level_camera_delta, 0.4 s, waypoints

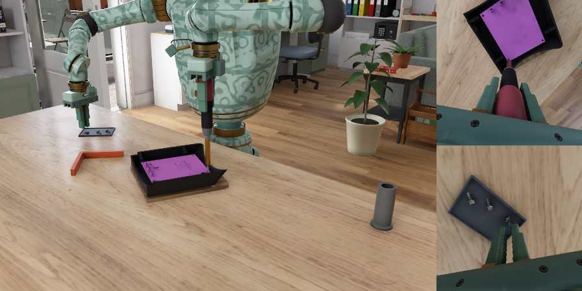R -468 485 1440, 0 100 1, -56 1 -83, 10. L -31 305 1051, 0 100 0, 37 0 93, 34. Base. Camera 1284, 0 37 93, 100 0 0

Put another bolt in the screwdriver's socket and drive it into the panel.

R500516500499490500500 L498506498500500500490 B500500500
